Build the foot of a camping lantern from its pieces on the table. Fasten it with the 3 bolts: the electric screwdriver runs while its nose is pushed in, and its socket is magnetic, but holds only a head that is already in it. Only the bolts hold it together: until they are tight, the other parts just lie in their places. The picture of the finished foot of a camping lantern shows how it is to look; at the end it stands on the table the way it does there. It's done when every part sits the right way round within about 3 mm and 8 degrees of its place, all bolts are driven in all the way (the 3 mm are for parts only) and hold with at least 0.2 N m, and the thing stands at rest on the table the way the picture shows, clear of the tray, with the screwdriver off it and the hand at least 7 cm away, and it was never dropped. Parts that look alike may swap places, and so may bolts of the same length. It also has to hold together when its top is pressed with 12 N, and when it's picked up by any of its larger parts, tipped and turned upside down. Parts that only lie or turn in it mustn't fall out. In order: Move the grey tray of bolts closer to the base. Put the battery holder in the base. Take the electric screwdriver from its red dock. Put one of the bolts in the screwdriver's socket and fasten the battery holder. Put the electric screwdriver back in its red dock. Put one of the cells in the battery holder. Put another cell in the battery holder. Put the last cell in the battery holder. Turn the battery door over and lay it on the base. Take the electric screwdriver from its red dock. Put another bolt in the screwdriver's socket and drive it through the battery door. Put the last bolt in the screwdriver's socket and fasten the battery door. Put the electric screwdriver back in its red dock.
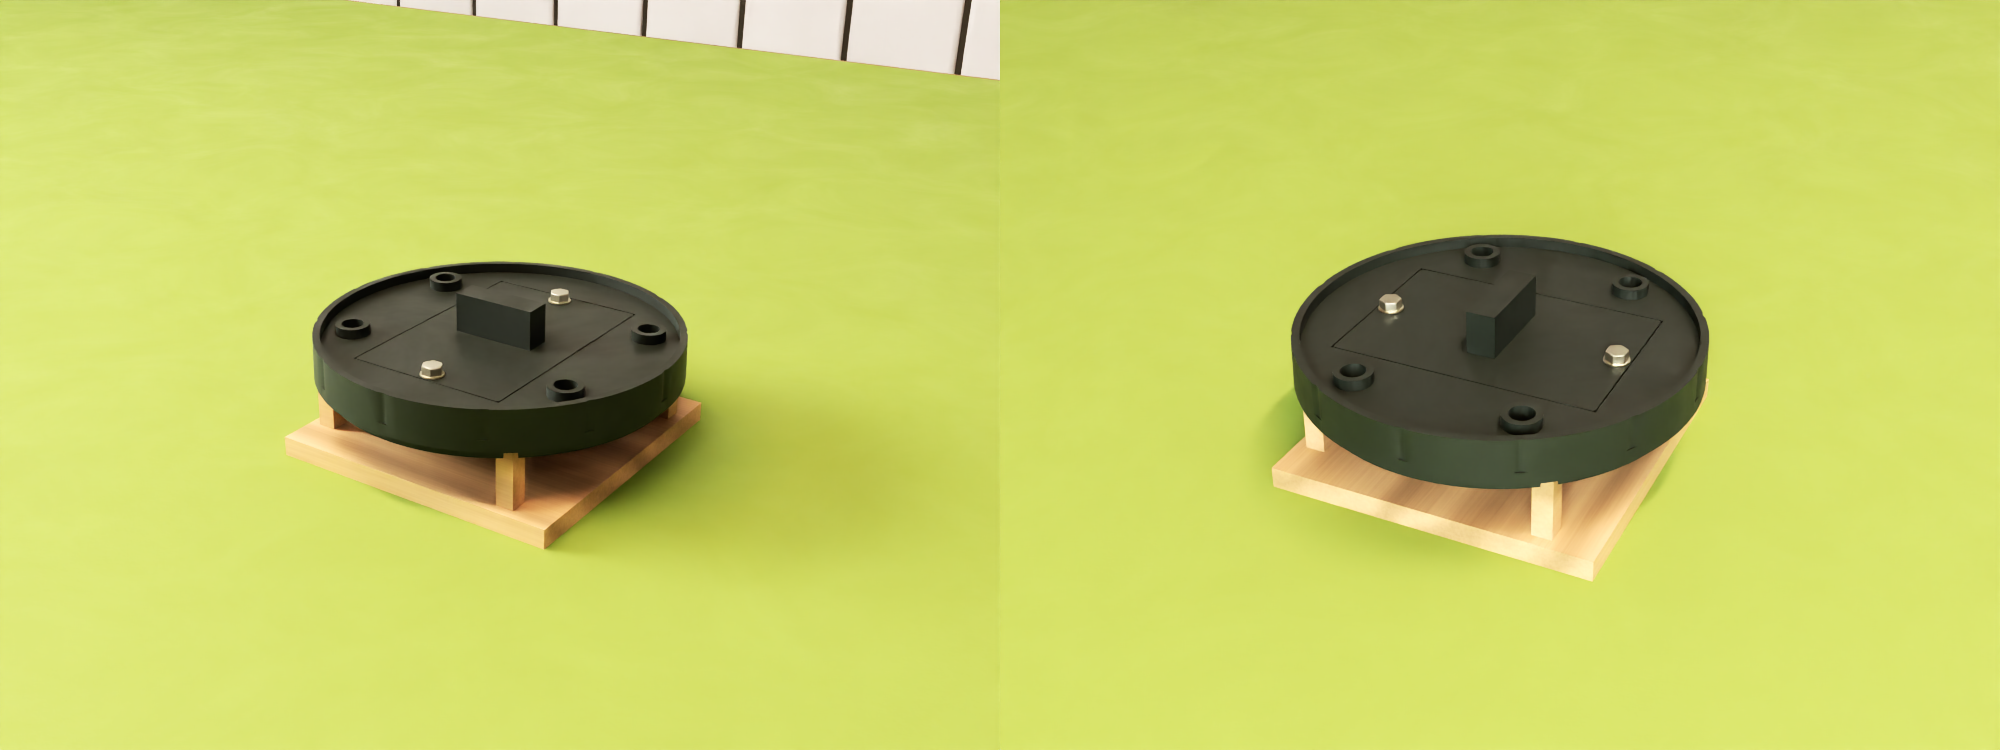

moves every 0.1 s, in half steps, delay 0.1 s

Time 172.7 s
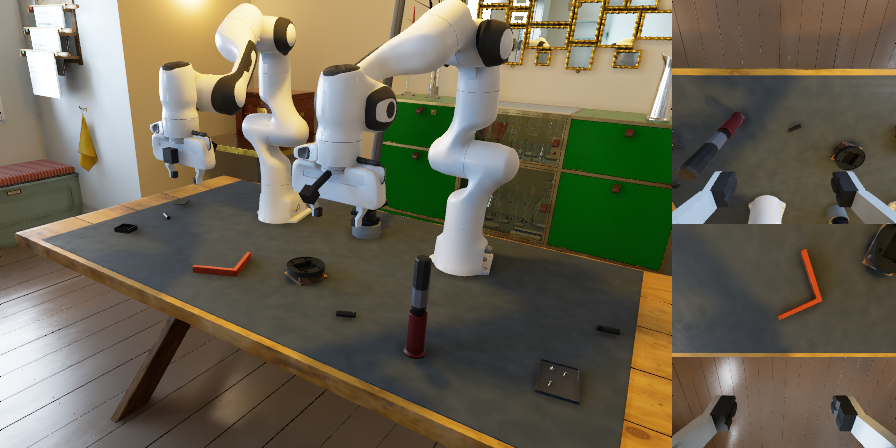C521 R403588562500600500583500444080e442495667 L502584480499600500417499556080e580498564

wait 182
L508498497
L524494492
L547488485500498500500
L572484476
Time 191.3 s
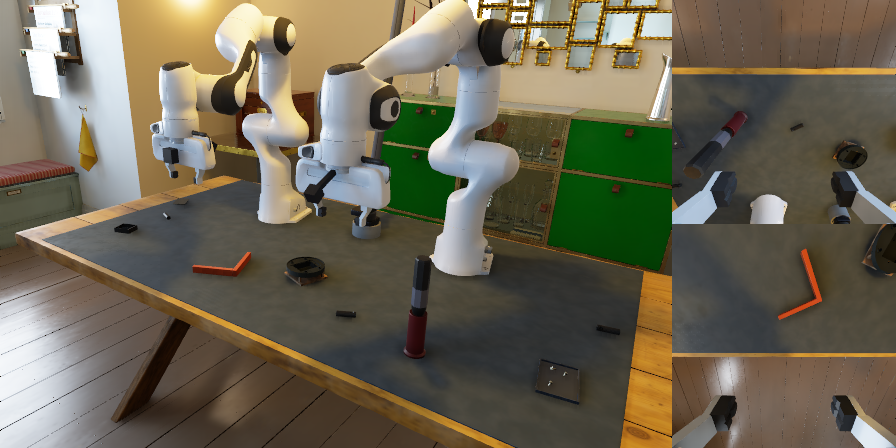C521 R403588562500600500583500444080e442495667 L509582478499600500417500555080e582497566

L588478471500496500500
L593474468500496500500
L596480468500496500500
L600494468500496500500
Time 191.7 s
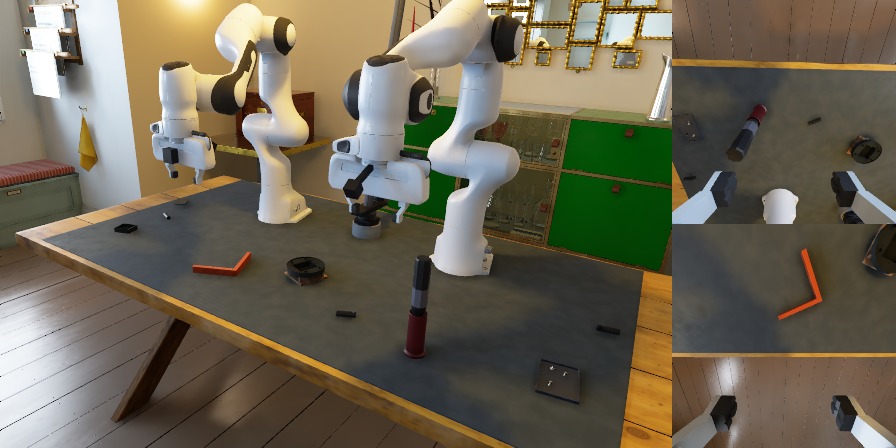C521 R402588562500600500583500444080e442495667 L526578472499600500416499554080e588495570

L600510468500496500500
L598524469
L593536472502496499500
L589544472
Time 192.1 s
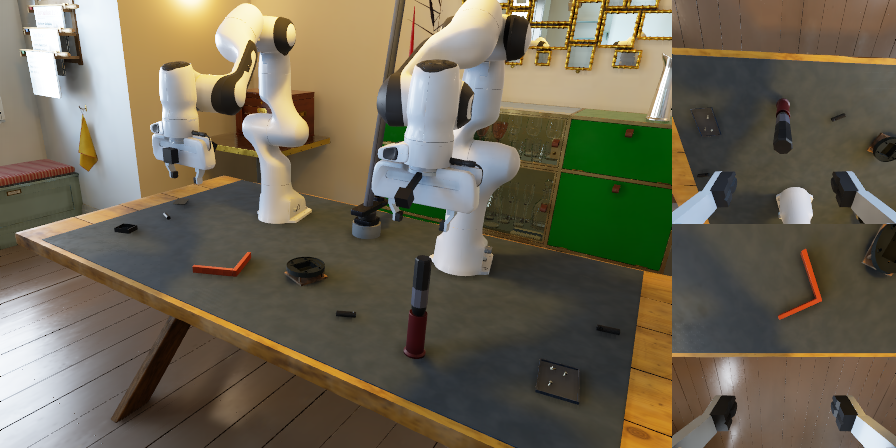C521 R403588562500600500583500444080e442495667 L549584465499600500414499551080e592494570

L587552473499496498500
L587560473
L586564475500496500500
L578566474500496500500
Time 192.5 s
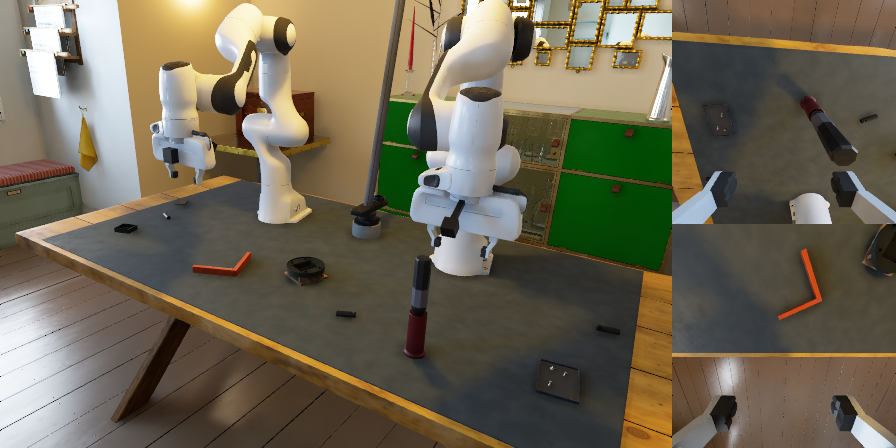C521 R403588562500600500583500444080e442495667 L565594460499600500413499550080e593495566

L577568475
L575570476499498498500
L575570476499496498500
L572570476
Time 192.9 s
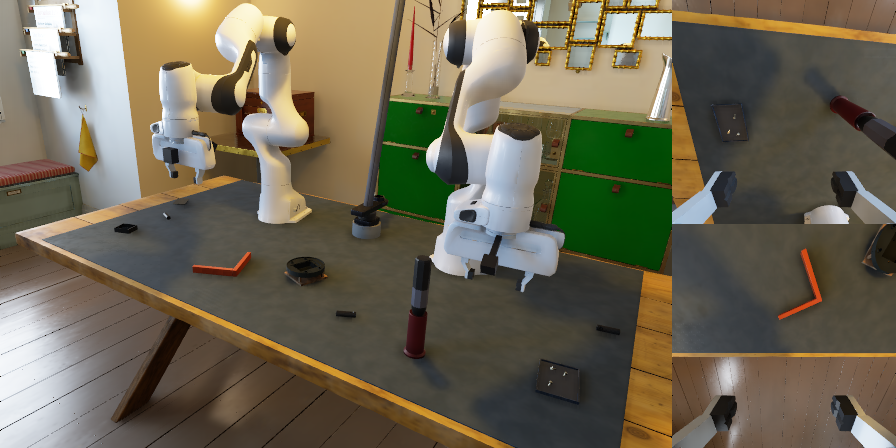C521 R403588562500600500583500444080e442495667 L583611454500600500412500548080e592498557

L572570476498496501500
L573570478
L572570479
L572570479499496498500
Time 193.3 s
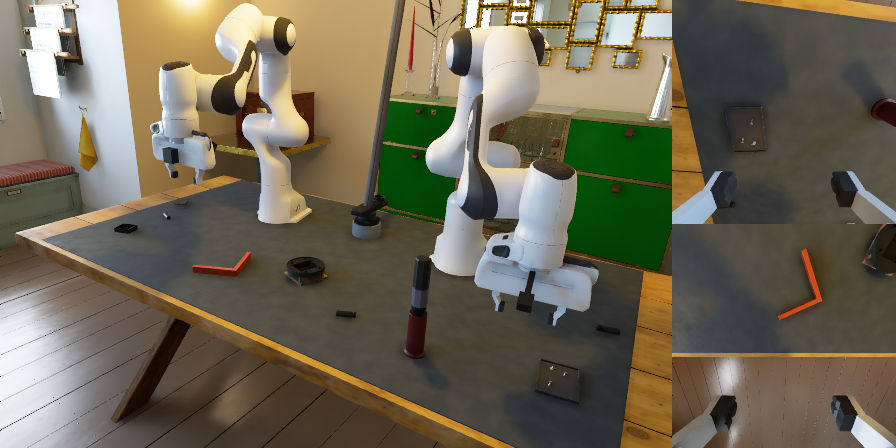C521 R403588562500600500583500444080e442495667 L599626449499600500412499547080e592504545

L567570479
L565572480
L550570482498498501500
L533570489
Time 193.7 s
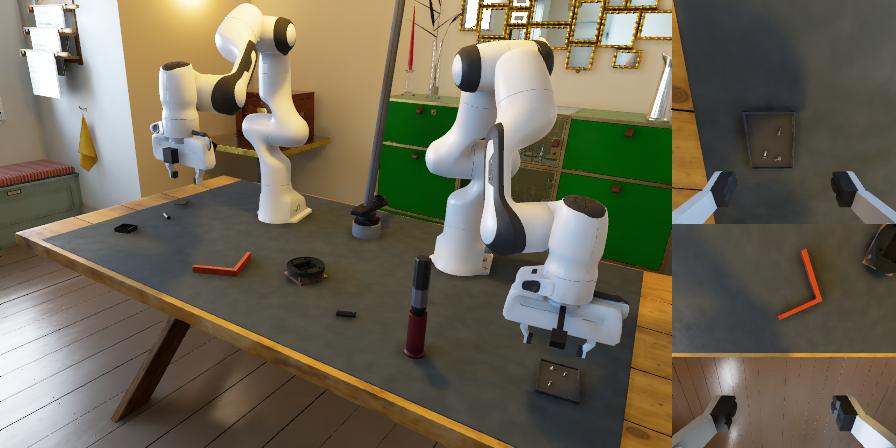C521 R403588562500600500583500444080e442495668 L610639446500600500411499545080e594512533

L515558493
L506542498
L502520499
hold
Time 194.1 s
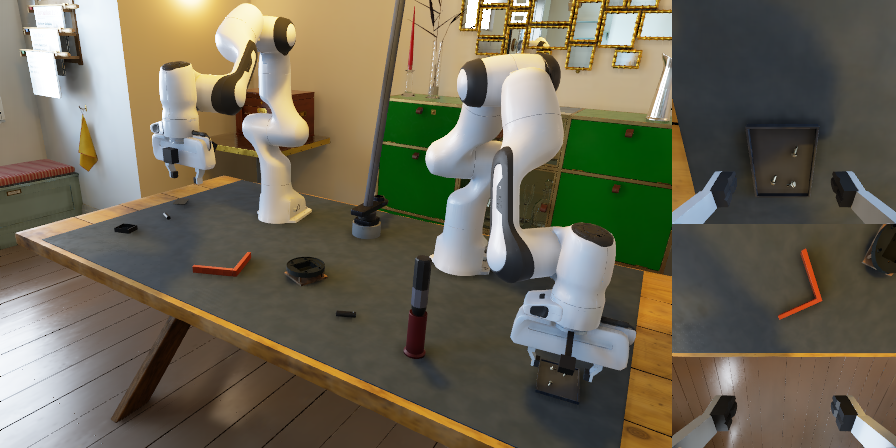C521 R403588562500600500583500444080e442495667 L613648445499600500411500545080e595517527

hold
L497500499
hold
hold
hold
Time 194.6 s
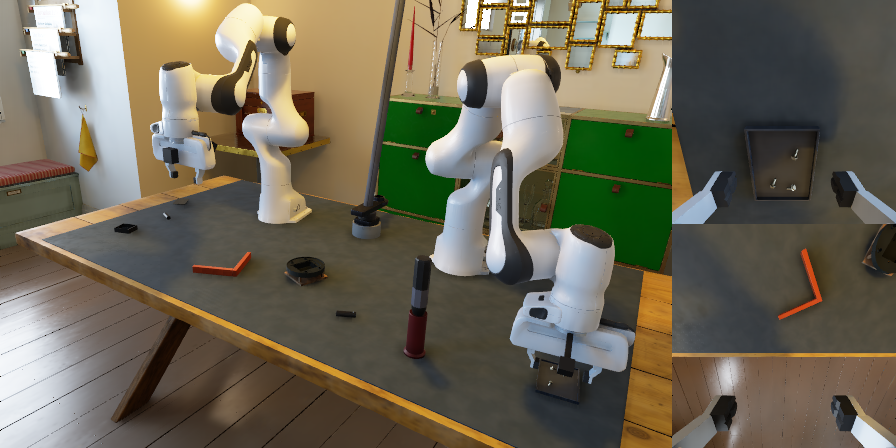C521 R403588562500600500583500444080e442495667 L613648445500600500411500545080e595517527

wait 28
L501500502
L505506508
L512512519
L515522528
L517526532
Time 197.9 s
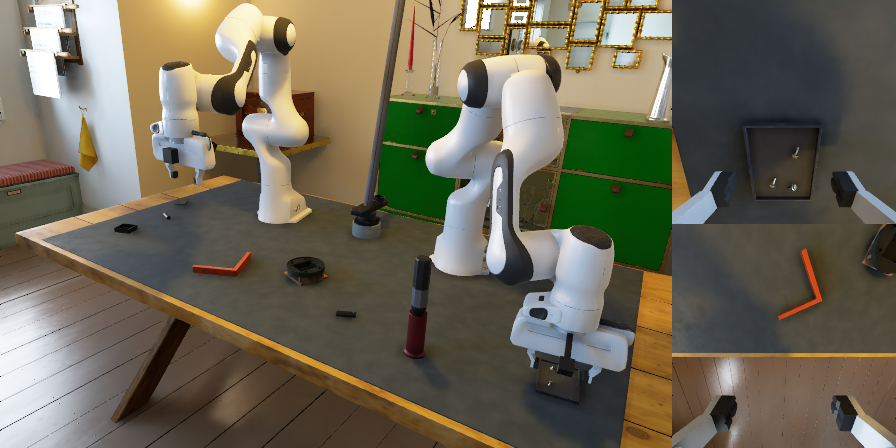C521 R403588562500600500583500444080e442495667 L615651449500600499411500545080e596517527

L512526526
L506520510
L499512503
L500506500
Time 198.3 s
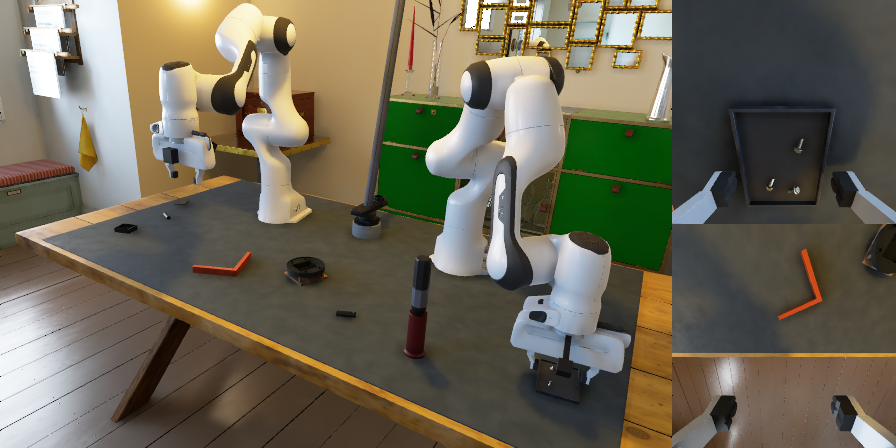C521 R403588562500600500583500444080e442495667 L616655452500600500411500545080e597519526

hold
hold
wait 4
L501500497
hold
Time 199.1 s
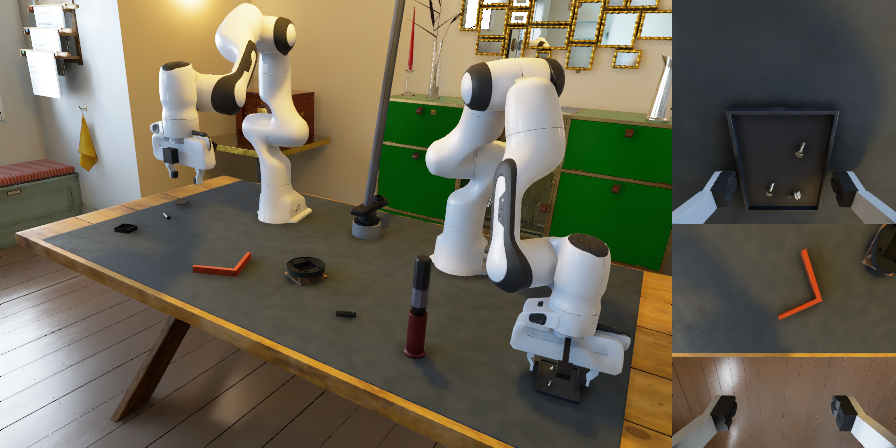C521 R403588562500600500583500444080e442495667 L616655452500600500411500545080e597519526

hold
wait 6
L499502498
L499504498
L500506500
